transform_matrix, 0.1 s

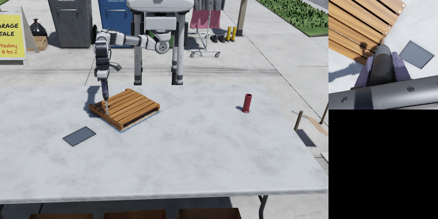R 723 -320 980, 0 0 -100, 100 -4 0, 34. Base. Camera 2082 -106 1727, -84 7 -54, 6 100 2
matrix: 0.044 0.999 -0.004 0.723 0.999 -0.044 -0.004 -0.320 -0.004 -0.004 -1.000 0.980; gripper: 0.034
base: 0.000 0.000 0.000

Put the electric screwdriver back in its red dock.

matrix: 0.053 0.999 -0.004 0.722 0.999 -0.053 -0.004 -0.315 -0.004 -0.004 -1.000 0.992; gripper: 0.020
